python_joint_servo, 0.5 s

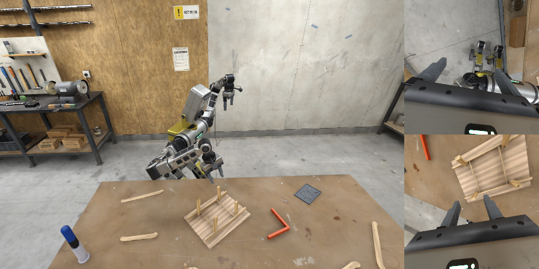R joints 123 69 -91 102 -76 101 -114, 423 -334 222, 26 9 -96, -48 -85 -21, 54. L joints 9 136 42 101 -27 115 -138, 226 256 377, 0 -1 -100, 0 -100 1, 110. Torso joints 228. Base. Camera 765 -1018 944, -45 73 -51, 86 51 -4
right.servo_j([2.151, 1.210, -1.594, 1.785, -1.323, 1.761, -1.988])
right.gripper.move(0.054)
left.servo_j([0.153, 2.378, 0.731, 1.756, -0.466, 2.013, -2.413])
left.gripper.move(0.110)
torso.move(0.228)
base.move(0.000, 0.000, 0.000)

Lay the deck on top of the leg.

right.servo_j([2.112, 1.358, -1.652, 1.655, -1.537, 1.699, -2.149])
right.gripper.move(0.041)
left.servo_j([0.154, 2.376, 0.730, 1.761, -0.467, 2.011, -2.411])
torso.move(0.229)
